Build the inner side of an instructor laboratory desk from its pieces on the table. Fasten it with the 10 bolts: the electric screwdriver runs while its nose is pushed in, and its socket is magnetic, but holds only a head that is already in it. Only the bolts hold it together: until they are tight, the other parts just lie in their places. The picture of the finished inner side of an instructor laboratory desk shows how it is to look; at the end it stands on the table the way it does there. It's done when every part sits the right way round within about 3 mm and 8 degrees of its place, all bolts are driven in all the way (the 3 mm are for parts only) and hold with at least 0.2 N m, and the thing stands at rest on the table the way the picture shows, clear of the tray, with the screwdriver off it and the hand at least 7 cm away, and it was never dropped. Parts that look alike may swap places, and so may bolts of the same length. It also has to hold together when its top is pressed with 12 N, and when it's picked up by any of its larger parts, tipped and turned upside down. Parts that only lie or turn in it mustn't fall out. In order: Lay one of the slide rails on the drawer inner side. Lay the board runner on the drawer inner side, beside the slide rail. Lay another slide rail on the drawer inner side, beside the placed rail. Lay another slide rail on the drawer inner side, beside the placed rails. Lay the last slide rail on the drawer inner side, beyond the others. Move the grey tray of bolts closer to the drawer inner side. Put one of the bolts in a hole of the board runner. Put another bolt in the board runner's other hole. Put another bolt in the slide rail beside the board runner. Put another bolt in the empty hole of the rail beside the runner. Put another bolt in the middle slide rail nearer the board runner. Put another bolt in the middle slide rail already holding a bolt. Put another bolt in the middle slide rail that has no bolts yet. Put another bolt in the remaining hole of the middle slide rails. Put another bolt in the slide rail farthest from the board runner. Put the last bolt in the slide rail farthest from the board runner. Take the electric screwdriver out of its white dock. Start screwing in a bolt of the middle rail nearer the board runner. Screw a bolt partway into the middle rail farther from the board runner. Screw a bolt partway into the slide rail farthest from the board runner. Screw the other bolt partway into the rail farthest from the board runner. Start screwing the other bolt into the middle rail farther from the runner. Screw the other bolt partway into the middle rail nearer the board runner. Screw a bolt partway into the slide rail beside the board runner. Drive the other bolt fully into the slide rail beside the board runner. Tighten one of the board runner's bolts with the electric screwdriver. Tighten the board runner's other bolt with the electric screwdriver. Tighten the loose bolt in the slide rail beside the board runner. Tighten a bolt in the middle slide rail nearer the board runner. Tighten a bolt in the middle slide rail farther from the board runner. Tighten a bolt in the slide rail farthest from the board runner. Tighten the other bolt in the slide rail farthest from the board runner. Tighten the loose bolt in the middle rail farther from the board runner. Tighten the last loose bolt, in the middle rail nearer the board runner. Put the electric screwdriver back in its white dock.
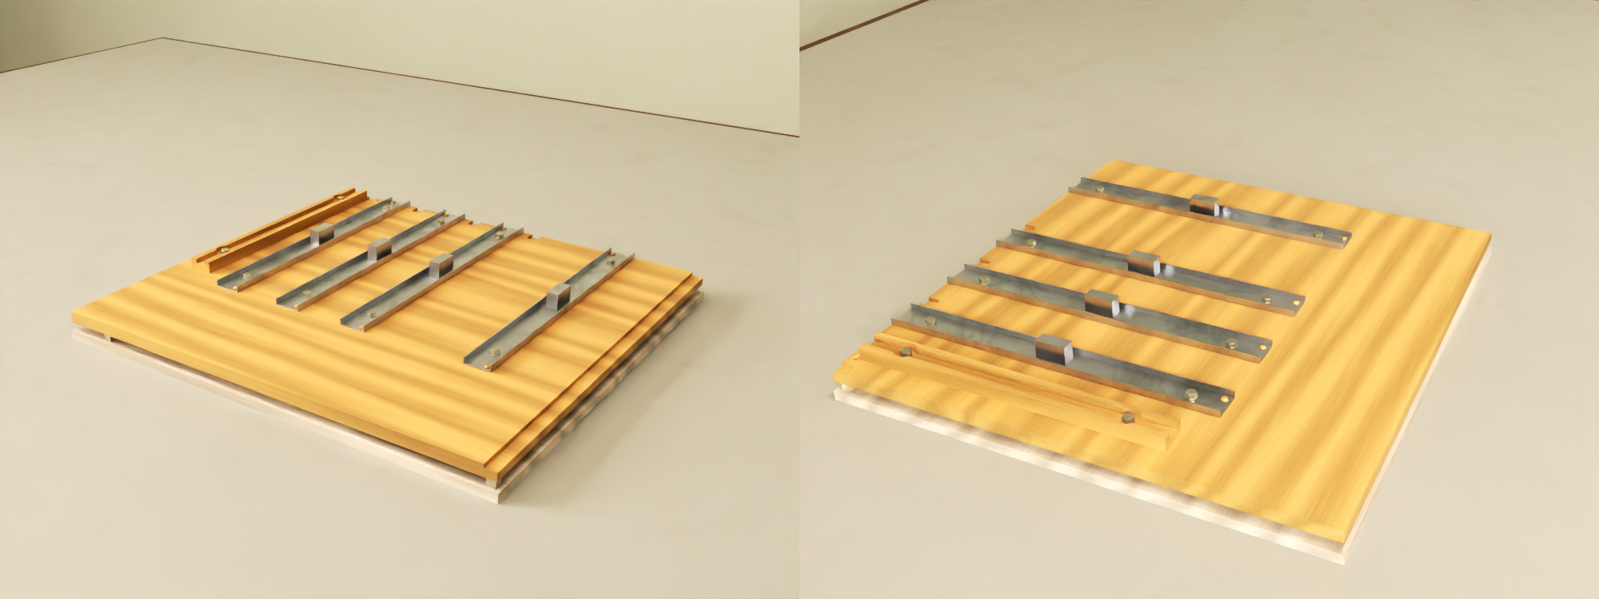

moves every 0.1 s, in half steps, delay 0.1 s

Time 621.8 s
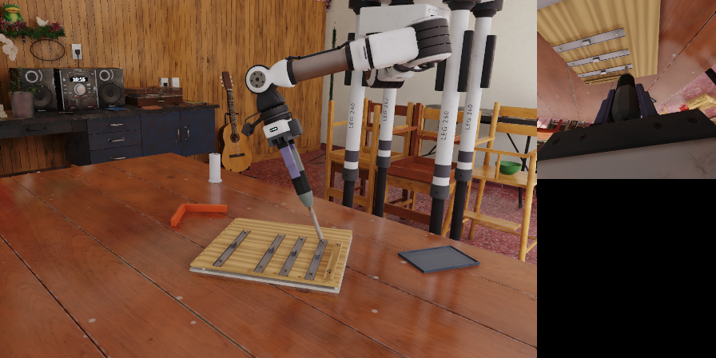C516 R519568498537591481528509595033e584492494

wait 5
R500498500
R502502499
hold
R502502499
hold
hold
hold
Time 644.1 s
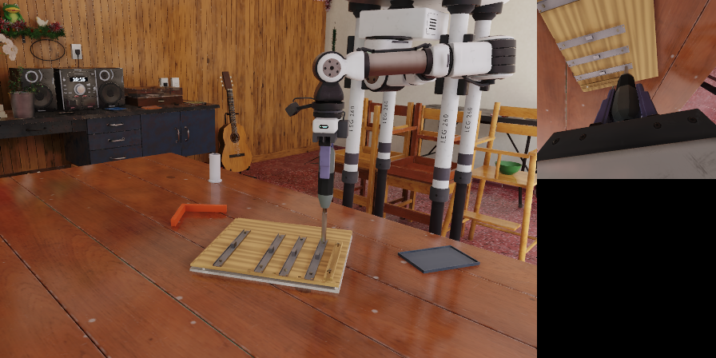C516 R534563489502600499527500596033e622499500

R517480487
R525490475e521494511
R528496472
R522494479
R511496489
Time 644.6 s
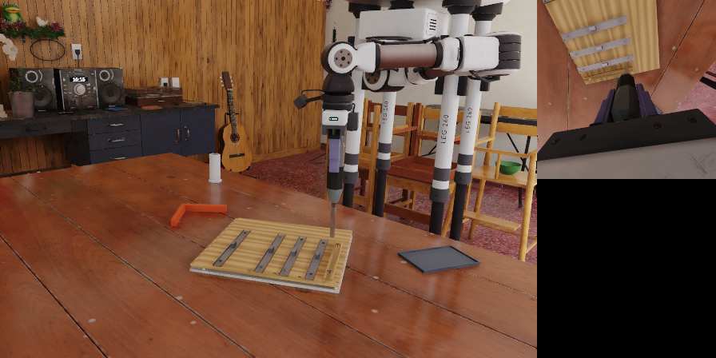C516 R539560484502600499527500596033e626498502

hold
hold
hold
R500498500501500502500
hold
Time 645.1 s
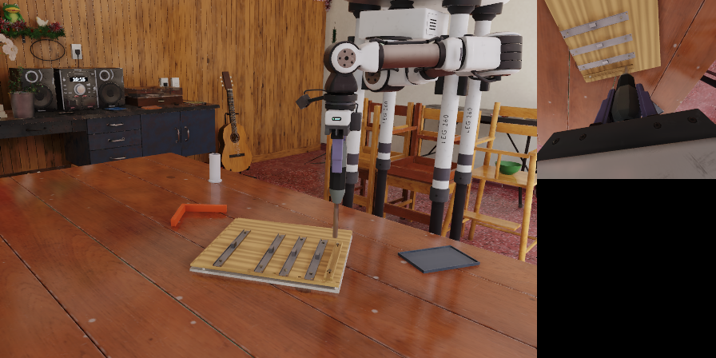C516 R539560484502600499527500596033e626498503

hold
hold
hold
hold
hold
